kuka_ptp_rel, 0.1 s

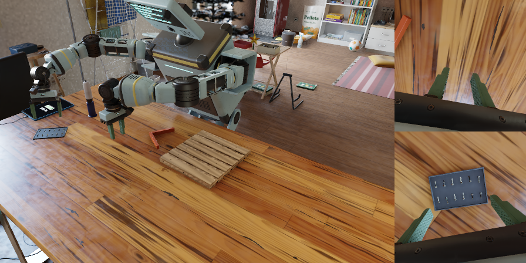R joints 130 64 -118 66 -64 64 -55, 582 -523 88, 20 22 -96, 76 -65 1, 110. L joints 123 2 -96 74 -85 85 -20, 526 -50 133, 0 0 -100, 100 -4 0, 41. Torso joints 372. Base. Camera 1188 871 818, -68 -51 -53, -60 80 1

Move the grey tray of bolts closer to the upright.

R: PTP_REL {A1 -0.25, A2 -0.41, A3 0.26, A4 -0.17, A5 -0.62, A6 0.35, A7 -2.95}
